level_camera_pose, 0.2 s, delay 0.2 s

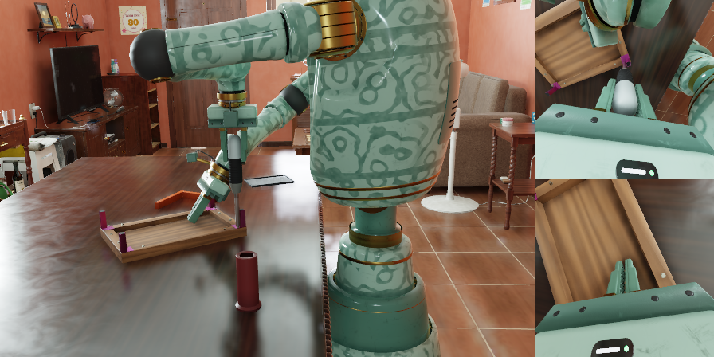R -207 457 1355, -55 81 -19, -31 1 95, 4. L -85 279 1270, 0 100 2, 100 0 -7, 32. Base. Camera 483, -1 26 97, 100 3 0
R448614589445581481469501595004 L479570568500600502600500493032 B500500500

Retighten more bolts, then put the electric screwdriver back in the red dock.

R448615589445581481469501595007 L479569568500600502600500493023
